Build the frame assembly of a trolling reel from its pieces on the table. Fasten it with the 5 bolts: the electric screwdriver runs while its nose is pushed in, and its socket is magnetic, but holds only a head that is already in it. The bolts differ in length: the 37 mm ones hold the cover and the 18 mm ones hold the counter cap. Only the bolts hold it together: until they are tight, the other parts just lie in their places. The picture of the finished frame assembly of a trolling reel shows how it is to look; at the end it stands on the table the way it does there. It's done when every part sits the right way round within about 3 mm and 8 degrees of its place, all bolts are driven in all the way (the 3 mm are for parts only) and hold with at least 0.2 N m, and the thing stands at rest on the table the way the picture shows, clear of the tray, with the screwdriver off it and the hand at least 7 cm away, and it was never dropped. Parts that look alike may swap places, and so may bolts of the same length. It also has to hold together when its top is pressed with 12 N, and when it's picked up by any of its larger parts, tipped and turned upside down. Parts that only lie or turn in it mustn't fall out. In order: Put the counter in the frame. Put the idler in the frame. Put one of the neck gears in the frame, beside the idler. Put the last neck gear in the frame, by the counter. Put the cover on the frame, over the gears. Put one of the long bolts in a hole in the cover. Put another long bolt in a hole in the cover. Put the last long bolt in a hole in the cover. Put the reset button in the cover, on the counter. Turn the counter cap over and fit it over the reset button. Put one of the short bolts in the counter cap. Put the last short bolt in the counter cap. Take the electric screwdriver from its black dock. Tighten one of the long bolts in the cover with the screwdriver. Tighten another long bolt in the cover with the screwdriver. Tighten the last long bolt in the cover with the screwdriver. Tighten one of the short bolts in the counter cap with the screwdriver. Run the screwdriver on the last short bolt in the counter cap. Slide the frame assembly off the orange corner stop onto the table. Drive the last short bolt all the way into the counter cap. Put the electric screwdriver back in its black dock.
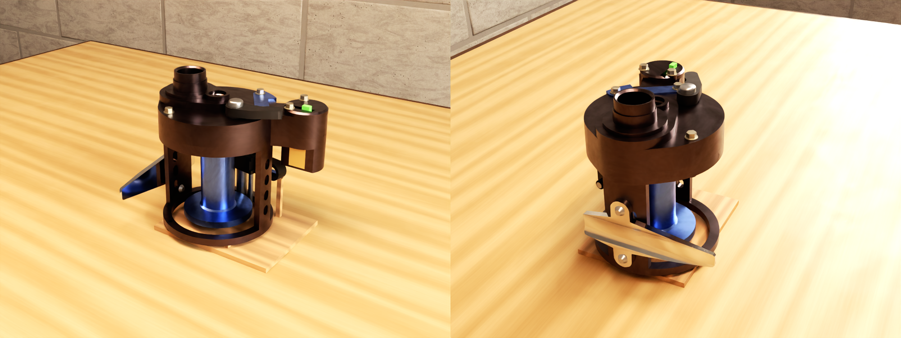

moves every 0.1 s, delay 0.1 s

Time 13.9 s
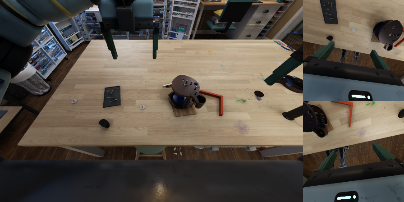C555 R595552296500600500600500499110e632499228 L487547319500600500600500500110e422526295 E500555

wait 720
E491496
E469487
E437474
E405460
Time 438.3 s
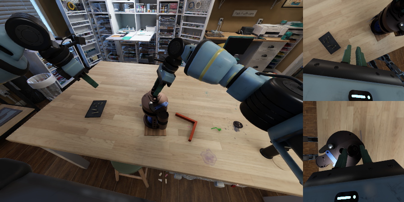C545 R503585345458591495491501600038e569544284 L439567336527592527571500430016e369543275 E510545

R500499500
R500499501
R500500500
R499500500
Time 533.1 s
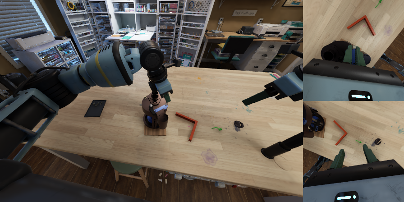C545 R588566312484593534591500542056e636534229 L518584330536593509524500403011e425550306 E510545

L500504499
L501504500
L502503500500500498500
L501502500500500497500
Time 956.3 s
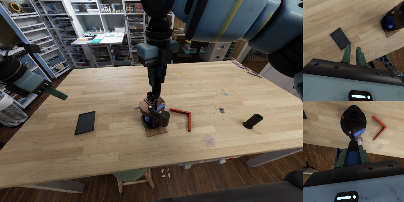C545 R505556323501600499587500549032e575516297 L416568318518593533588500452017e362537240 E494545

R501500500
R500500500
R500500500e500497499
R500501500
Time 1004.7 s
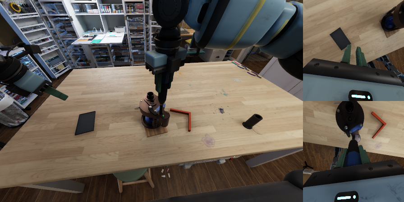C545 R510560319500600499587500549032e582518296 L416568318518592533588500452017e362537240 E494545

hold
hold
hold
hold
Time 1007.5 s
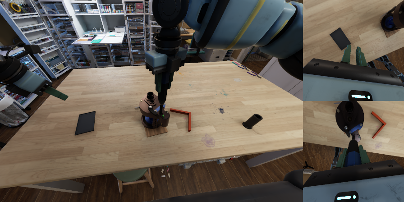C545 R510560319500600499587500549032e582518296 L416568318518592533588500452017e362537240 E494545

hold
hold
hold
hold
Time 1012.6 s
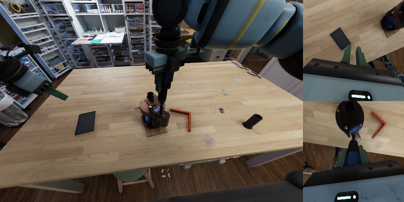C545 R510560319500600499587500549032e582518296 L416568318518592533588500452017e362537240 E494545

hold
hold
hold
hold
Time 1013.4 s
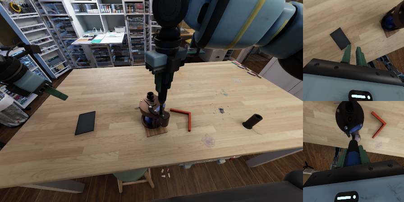C545 R510560319500600499587500549032e582518296 L416568318518592533588500452017e362537240 E494545

hold
hold
hold
hold
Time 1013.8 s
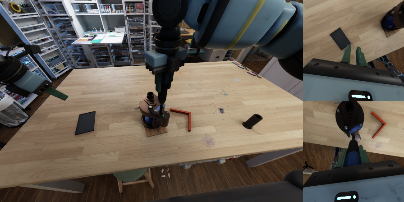C545 R510560319500600499587500549032e582518296 L416568318518592533588500452017e362537240 E494545

hold
hold
hold
hold
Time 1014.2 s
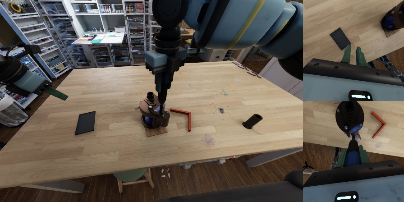C545 R510560319500600499587500549032e582518296 L416568318518592533588500452017e362537240 E494545

hold
hold
hold
hold
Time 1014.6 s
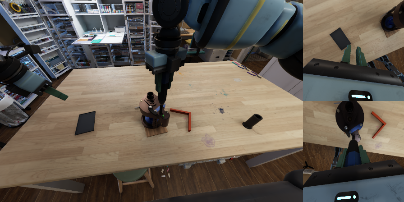C545 R510560319500600499587500549032e582518296 L416568318518592533588500452017e362537240 E494545

hold
hold
hold
hold
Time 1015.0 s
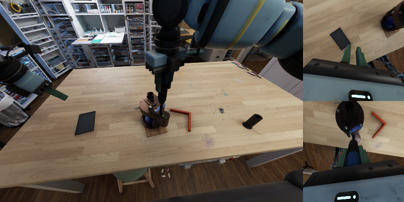C545 R510560319500600499587500549032e582518296 L416568318518592533588500452017e362537240 E494545

hold
hold
hold
hold
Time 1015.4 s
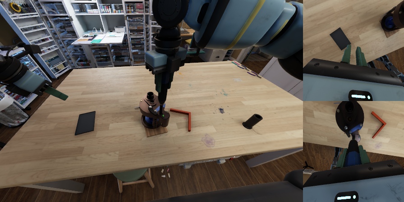C545 R510560319500600499587500549032e582518296 L416568318518592533588500452017e362537240 E494545

hold
hold
hold
hold
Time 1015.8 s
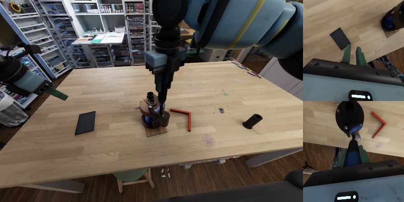C545 R510560319500600499587500549032e582518296 L416568318518592533588500452017e362537240 E494545

hold
hold
hold
hold
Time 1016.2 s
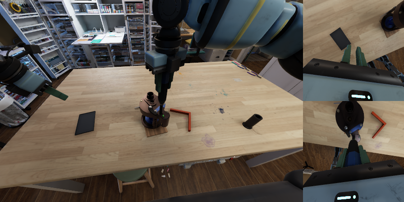C545 R510560319500600499587500549032e582518296 L416568318518592533588500452017e362537240 E494545

hold
hold
hold
hold
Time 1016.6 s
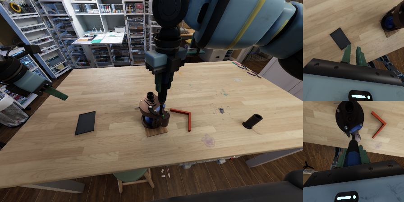C545 R510560319500600499587500549032e582518296 L416568318518592533588500452017e362537240 E494545

hold
hold
hold
hold
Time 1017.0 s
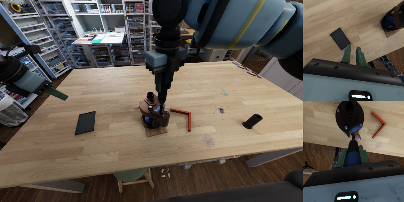C545 R510560319500600499587500549032e582518296 L416568318518592533588500452017e362537240 E494545

hold
hold
hold
hold
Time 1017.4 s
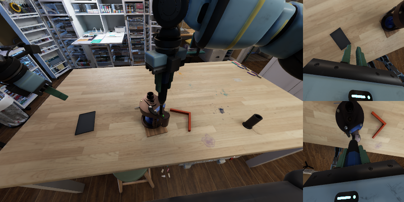C545 R510560319500600499587500549032e582518296 L416568318518592533588500452017e362537240 E494545

hold
hold
hold
hold
hold
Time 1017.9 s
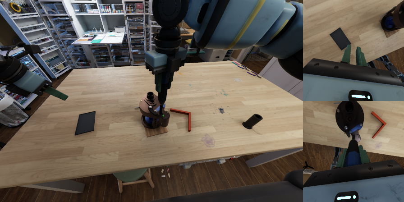C545 R510560319500600499587500549032e582518296 L416568318518592533588500452017e362537240 E494545

hold
hold
hold
hold
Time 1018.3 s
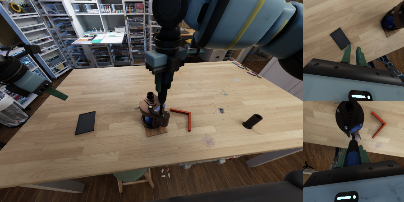C545 R510560319500600499587500549032e582518296 L416568318518592533588500452017e362537240 E494545

hold
R500505500
R500504500
hold
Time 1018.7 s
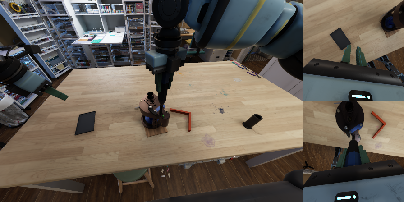C545 R510560319500600499587500549032e582518296 L416568318518592533588500452017e362537240 E494545

hold
hold
hold
hold
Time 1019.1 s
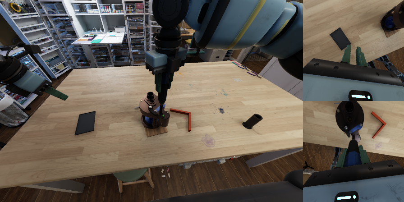C545 R510560319500600499587500549032e582518296 L416568318518592533588500452017e362537240 E494545

hold
R500499501
R500493501
R502488501501500498500
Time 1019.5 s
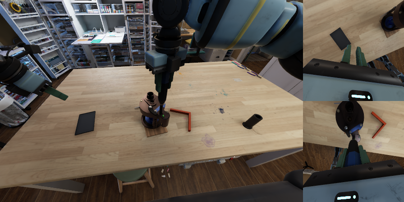C545 R510559319500600499587500549032e582518296 L416568318518592533588500452017e362537240 E494545

R505482500502500494500
R507484501503500492500e492484496
R506492501502500493500
R504496501502500496500
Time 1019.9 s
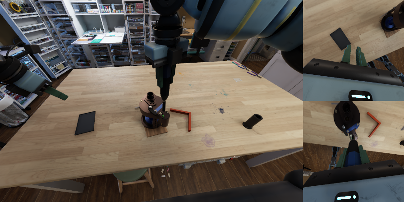C545 R512554320508600502587492549032e579513295 L416569318518592533588500452017e362537240 E494545

hold
hold
R500499500
hold
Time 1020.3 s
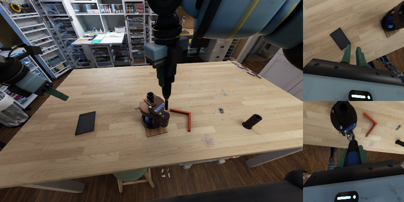C545 R513554320510599503587490549032e579513295 L416569318518593533588500452017e362537240 E494545

hold
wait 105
R500500499500500499500
R501502499
R501504500
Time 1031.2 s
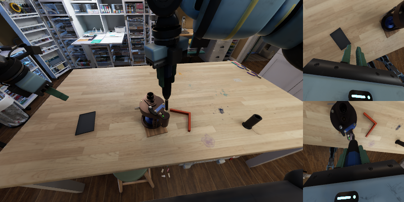C545 R513555320511599503586489549032e579513295 L416569318518592533588500452017e362537240 E494545

R501504500
R500503500
R500502500
R500500499
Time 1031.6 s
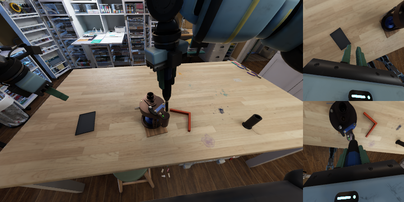C545 R513556320511599503586489549032e579514295 L415569318518593533588500452017e362537240 E494545

hold
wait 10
R500499500
R500499501500500499500
R500500501
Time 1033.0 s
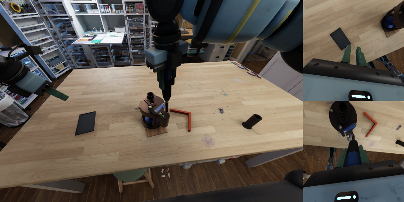C545 R513556320511599503586489549032e579514295 L416569318518593533588500452017e362537240 E494545

hold
R499501500
hold
R500501500
